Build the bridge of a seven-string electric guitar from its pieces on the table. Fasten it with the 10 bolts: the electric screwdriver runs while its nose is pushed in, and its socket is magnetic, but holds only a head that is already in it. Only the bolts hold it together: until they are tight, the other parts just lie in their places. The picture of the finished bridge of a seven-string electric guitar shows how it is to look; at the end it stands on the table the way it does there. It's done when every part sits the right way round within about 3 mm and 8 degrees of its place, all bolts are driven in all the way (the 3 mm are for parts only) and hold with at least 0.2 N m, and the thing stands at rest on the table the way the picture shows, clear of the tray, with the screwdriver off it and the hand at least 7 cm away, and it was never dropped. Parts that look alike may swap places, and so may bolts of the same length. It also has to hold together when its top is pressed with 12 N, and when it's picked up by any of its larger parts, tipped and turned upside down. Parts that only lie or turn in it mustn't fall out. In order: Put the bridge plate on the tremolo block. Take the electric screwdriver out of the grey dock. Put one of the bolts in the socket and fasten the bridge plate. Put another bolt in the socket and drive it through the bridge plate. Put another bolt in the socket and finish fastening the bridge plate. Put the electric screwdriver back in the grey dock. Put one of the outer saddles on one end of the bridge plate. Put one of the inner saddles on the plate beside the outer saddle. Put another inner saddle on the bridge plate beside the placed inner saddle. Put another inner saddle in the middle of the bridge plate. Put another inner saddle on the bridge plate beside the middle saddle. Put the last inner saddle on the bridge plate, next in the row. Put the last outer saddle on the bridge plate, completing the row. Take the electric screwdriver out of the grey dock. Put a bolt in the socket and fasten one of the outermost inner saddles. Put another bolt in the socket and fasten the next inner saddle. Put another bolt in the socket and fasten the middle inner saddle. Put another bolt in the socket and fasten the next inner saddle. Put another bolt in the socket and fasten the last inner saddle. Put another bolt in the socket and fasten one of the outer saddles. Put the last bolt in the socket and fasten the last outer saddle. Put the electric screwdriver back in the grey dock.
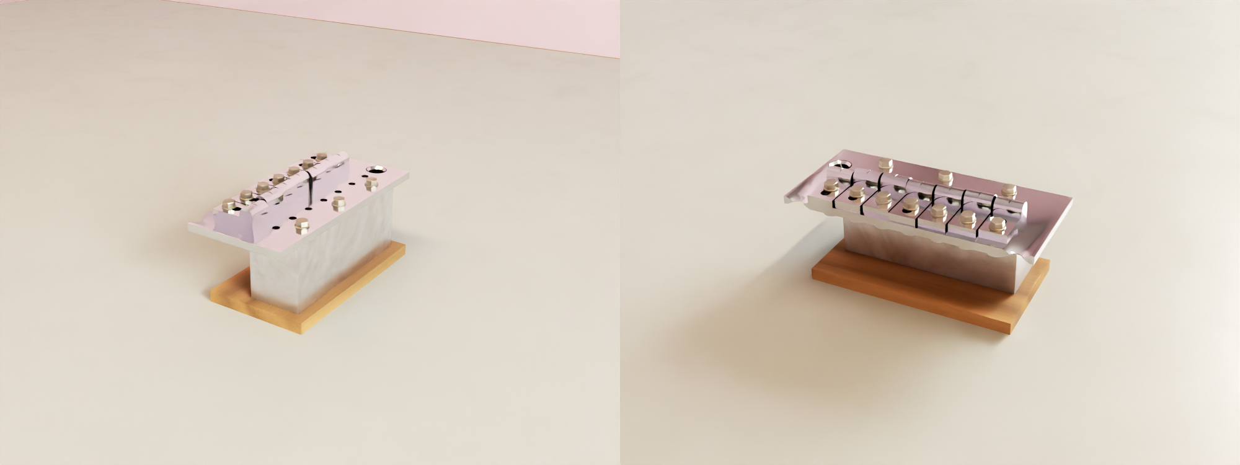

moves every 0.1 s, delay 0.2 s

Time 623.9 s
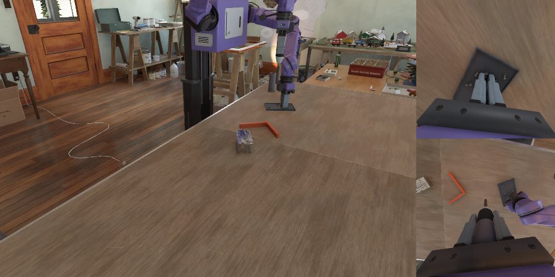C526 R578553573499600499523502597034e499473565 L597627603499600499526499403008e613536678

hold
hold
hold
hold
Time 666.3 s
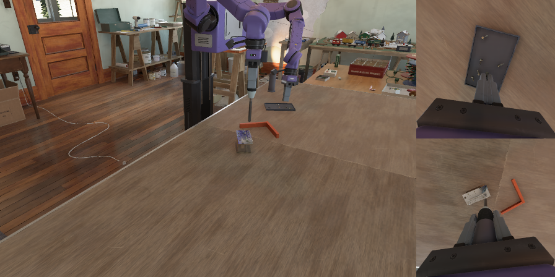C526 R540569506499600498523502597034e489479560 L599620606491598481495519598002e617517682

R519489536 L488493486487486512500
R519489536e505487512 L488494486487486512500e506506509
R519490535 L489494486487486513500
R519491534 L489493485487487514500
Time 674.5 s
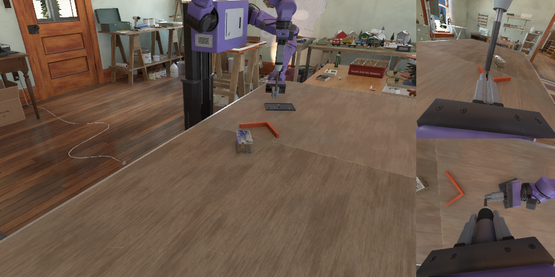C526 R578562573499600499523501597034e511461589 L577604575477512403403498523002e616548689

R500504501
R500504501 L500498500499500500500
R500505501
R499505501
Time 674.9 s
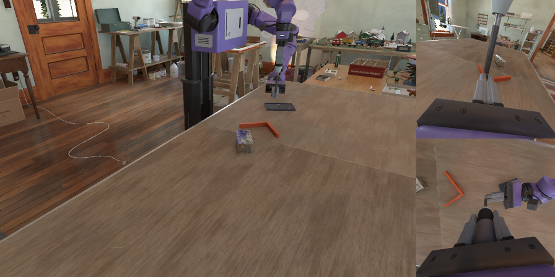C526 R578563573499600499523501597034e512461588 L577604575477513404403498523003e616548689

hold
hold
hold
R499501501
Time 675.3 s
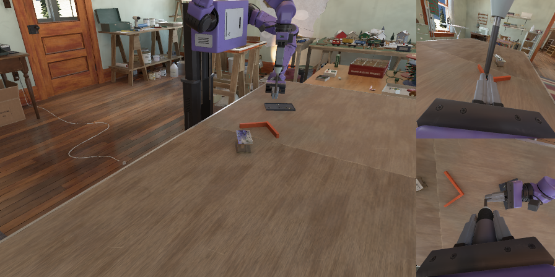C526 R578564573499600499523501597034e512461588 L577604575477512403403498523003e616548689

R500498501
R500497501
hold
hold
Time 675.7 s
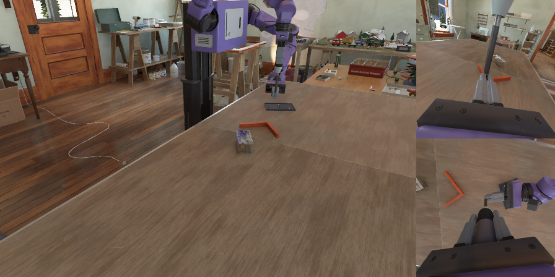C526 R579563573499600499523501597034e512461589 L577604575477512403403498523002e616548689

hold
hold
hold
hold
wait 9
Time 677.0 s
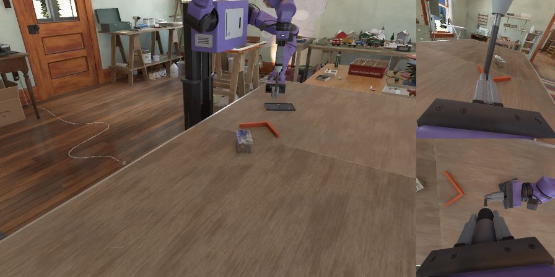C526 R579563573499600499523501597034e512461589 L577604575477512403403498523002e616548689

hold
R499500500
R500495500
R500490501 L500499500498500500500
R500484501 L499499500495500501500
R500480502 L498500500491500502500
R500478501
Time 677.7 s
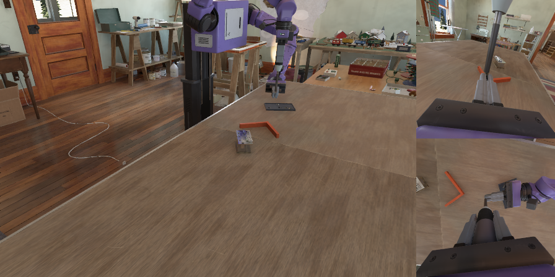C526 R579560573499600499523501597034e510460589 L577603575477510403403499523002e616549689

R500479501 L499501501496500501500
R500486501
R500493501
hold
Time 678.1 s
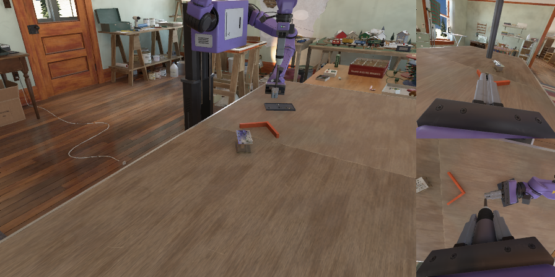C526 R578553573499600499523501597034e508459591 L576604575477503403403498523002e615551688

hold
hold
hold
hold
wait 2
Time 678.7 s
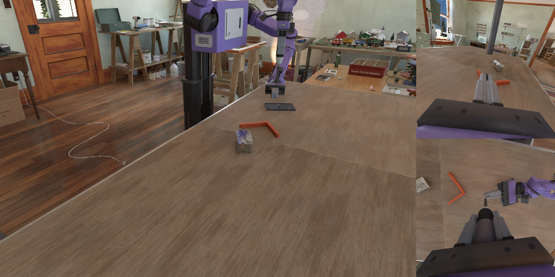C526 R579553573499600499523501597034e507459591 L576604575477503403403498523002e615551688

hold
hold
hold
hold
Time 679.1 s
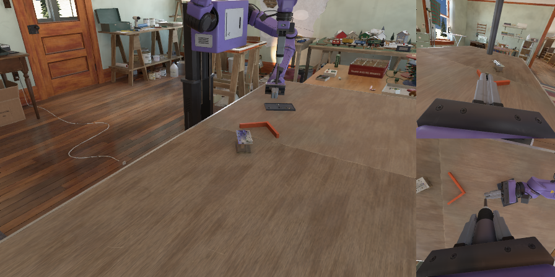C526 R579553573499600499523501597034e507459591 L576604575477503403403498523002e615551688

hold
hold
hold
hold
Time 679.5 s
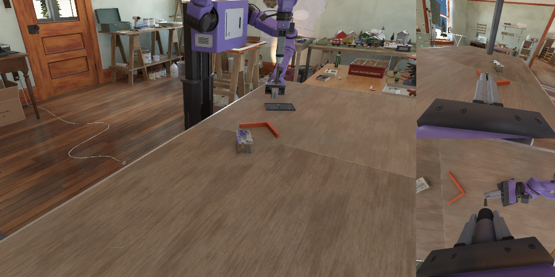C526 R579553573499600499523501597034e507459591 L576604575477503403403498523002e615551688

hold
hold
hold
hold
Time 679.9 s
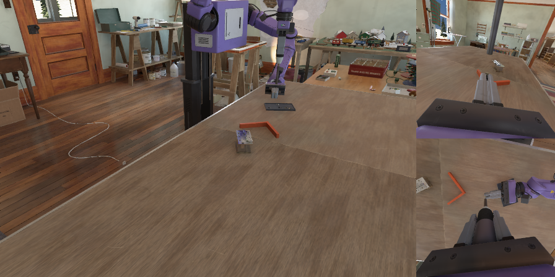C526 R579553573499600499523501597034e507459591 L576604575477503403403498523002e615551688

hold
hold
hold
hold
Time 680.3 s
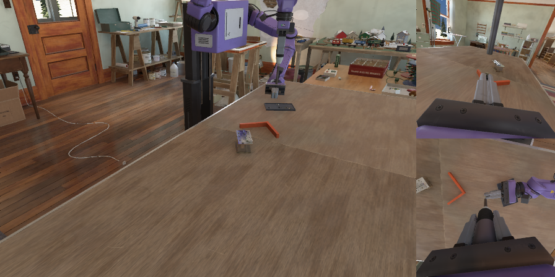C526 R579553573499600499523501597034e507459591 L576604575477503403403498523002e615551688

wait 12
R499505500
R498513500
R498520500
R499521499
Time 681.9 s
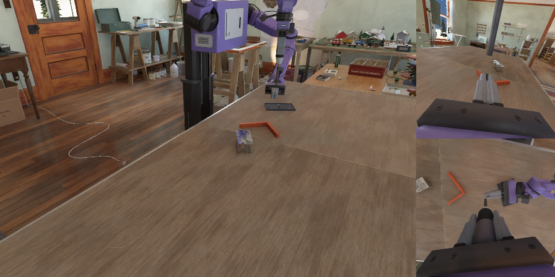C526 R578555573499600499523501597034e508459590 L576604575477503403403498523002e615551688

R499517499
R499510500
R499505501
R499503501
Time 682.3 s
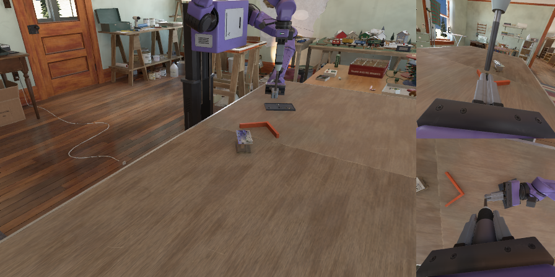C526 R578562573499600499523501597034e511461589 L576604575477503403403498523002e615551688

R500503501
R500504500
R500504500
R500505500
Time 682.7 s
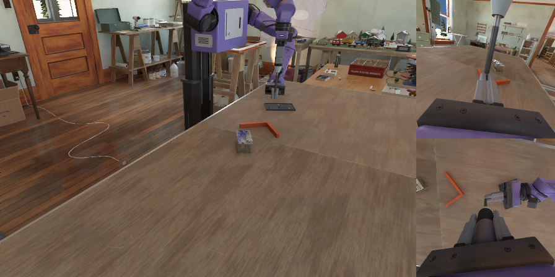C526 R578563573498600499523501597034e512461589 L576604575477504403403498523002e615551688

hold
hold
hold
hold
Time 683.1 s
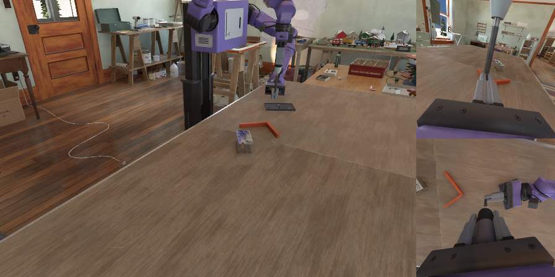C526 R578564573498600499522501597034e512461589 L576604575477504403403498523002e615551688

R499500501
R499497502e497499498
R499496502
hold
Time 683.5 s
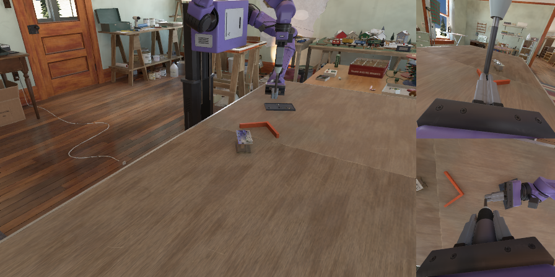C526 R578563573499600499523501597034e512461589 L576604575477504403403498523002e615551688

hold
hold
L500499500
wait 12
R499499500
R499495500
R499489501
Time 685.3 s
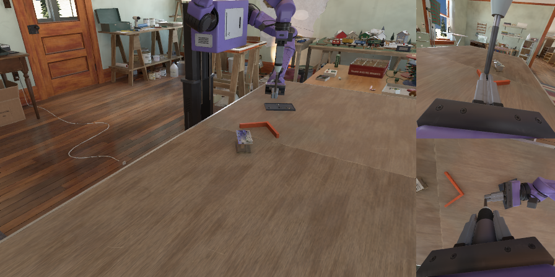C526 R578563573499600499523501597034e511461589 L576604575477503403403498523002e615551688

R501484501
R502480501 L500501501
R503479500
R502479500
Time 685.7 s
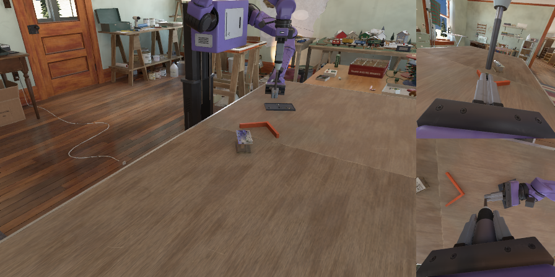C526 R578558573499600499523501597034e509460589 L576604574477503403403498523002e615551688

R501486500
hold
hold
hold
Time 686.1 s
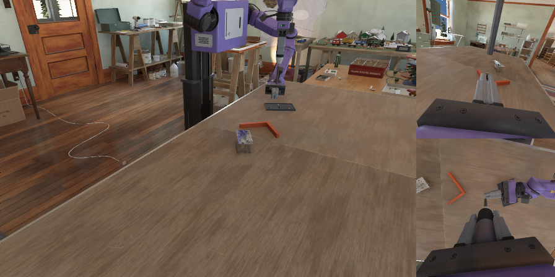C526 R579553573499600499523501597034e507459590 L576604575477503403403498523002e614551688

hold
hold
hold
hold
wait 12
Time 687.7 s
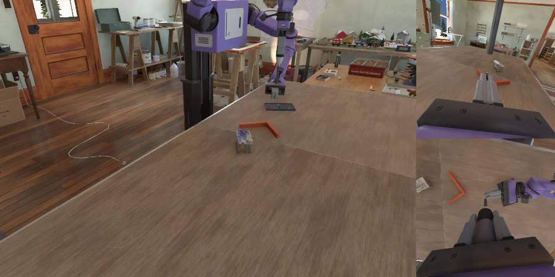C526 R579553573499600499523501597034e507459590 L576604575477503403403498523002e614551688

hold
hold
hold
hold
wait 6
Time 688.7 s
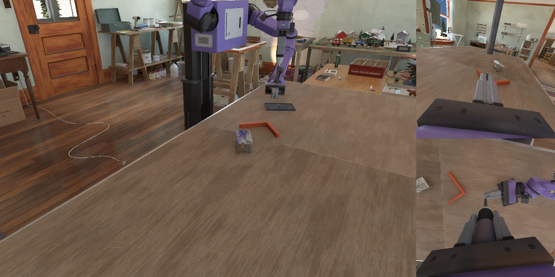C526 R579553573499600499523501597034e507459590 L576604575477503403403498523002e614551688

hold
hold
hold
hold
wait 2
